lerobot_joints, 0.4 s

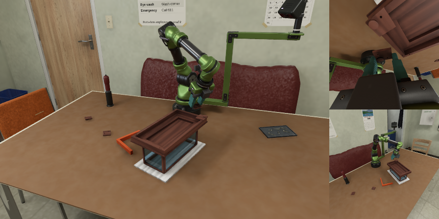R joints 27 29 72 106 -64 116 -31, 262 114 193, -33 -32 -89, 72 -69 -2, 38. Camera 1206 332 625, -84 -33 -43, -35 94 -3
{"j1.pos": 27.1, "j2.pos": 28.9, "j3.pos": 71.7, "j4.pos": 105.9, "j5.pos": -63.7, "j6.pos": 115.7, "j7.pos": -30.9, "grip.pos": 40}

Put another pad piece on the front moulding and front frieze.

{"j1.pos": 41.8, "j2.pos": 21.3, "j3.pos": 78.6, "j4.pos": 113.3, "j5.pos": -66.6, "j6.pos": 110.9, "j7.pos": -51.4, "grip.pos": 30}
